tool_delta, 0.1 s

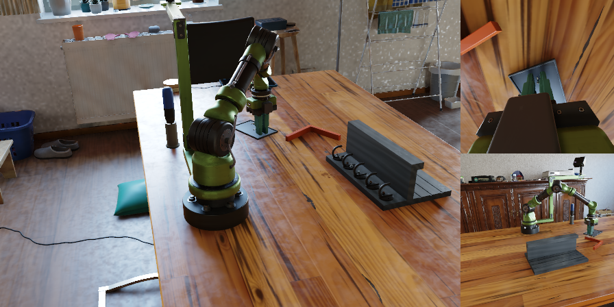R 83 672 1562, 0 100 0, -88 0 -48, 13. Camera 1447, -2 44 90, 100 4 0

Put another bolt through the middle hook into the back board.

R500499500500500500487
